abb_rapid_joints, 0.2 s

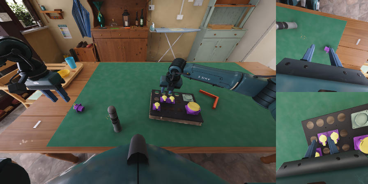R joints 82 40 -88 96 -110 80 67, 537 -181 128, 27 -3 -96, -16 -99 -1, 37. L joints 128 74 -121 115 -76 90 36, 380 339 231, -1 -5 -100, 4 100 -5, 48. Torso joints 361. Base. Head 0 44. Camera 111 0 533, 72 0 -70, 0 -100 0
T_ROB_R: MoveAbsJ [82.0,39.8,-87.7,96.1,-110.4,80.4,67.0], vmax, fine, tool0;
T_ROB_R: g_MoveTo 37.0;
T_ROB_L: MoveAbsJ [127.5,74.1,-120.9,115.3,-76.0,89.7,36.1], vmax, fine, tool0;
T_ROB_L: g_MoveTo 48.0;
Set_torso [361.1];
Set_base [0.0,0.0,0.0];
Set_head [0.0,44.1];

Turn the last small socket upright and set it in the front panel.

T_ROB_L: MoveAbsJ [124.3,74.6,-121.7,109.7,-74.5,86.8,39.3], vmax, fine, tool0;
